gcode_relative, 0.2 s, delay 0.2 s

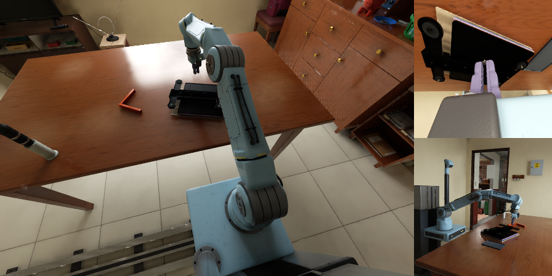R 727 50 119, -9 -3 -100, 25 -97 1, 6. Base. Camera 8 168 612, 52 -13 -84, -24 -97 0

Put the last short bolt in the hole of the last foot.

G91 G1 X4.7 Y16.2 Z1.5 A-0.3 B0.3 C14.8 S0.0
